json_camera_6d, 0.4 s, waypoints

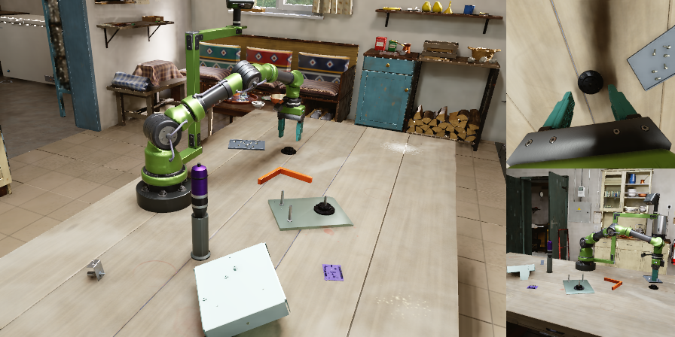R 143 -129 1598, -3 91 41, -88 -22 43, 63. Camera 1361, 4 -91 -41
{"arm": {"position": [0.143, -0.129, 1.598], "rotation": [-0.483, 0.350, -0.803, -0.875, -0.222, 0.429], "gripper": 0.063}}

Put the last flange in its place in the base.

{"arm": {"position": [0.143, -0.121, 1.602], "rotation": [-0.488, 0.347, -0.801, -0.873, -0.224, 0.434], "gripper": 0.059}}
